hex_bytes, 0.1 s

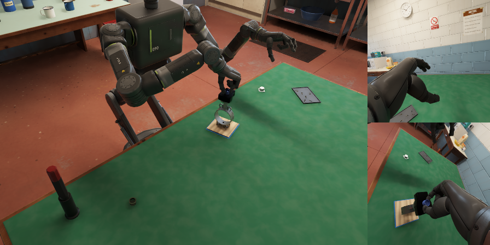R 185 631 966, 1 100 1, 95 -1 33, 6, tips 15 32 124, 16 63 125, 6 43 69, -10 41 61, -21 40 55. L 446 549 1138, 28 60 -75, -75 62 21, 80, tips 15 1 124, 24 -94 125, 6 -94 125, -10 -40 66, -21 -39 60. Base. Camera 835, 0 64 77, 100 0 0

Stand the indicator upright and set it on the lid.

8007FC80E800800800FFF8008008008008008008008008008008008008008008008008008008008008002A9800800800800800800800800800800800800800800800800800800
